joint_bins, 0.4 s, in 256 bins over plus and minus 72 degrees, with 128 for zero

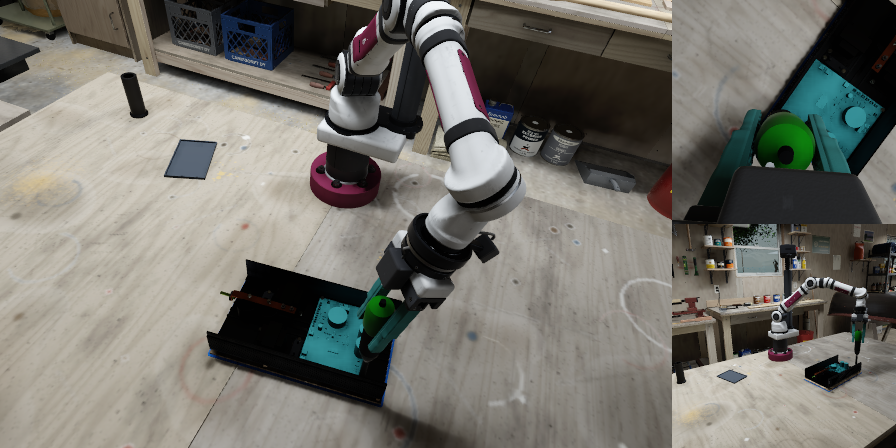R joints -31 42 67 -43 83 67, 471 194 960, 18 -25 -95, -80 -59 0, 37. Camera 760 214 1432, -67 -20 -72, -36 93 8

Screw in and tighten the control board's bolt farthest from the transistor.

128 128 128 128 128 128 65
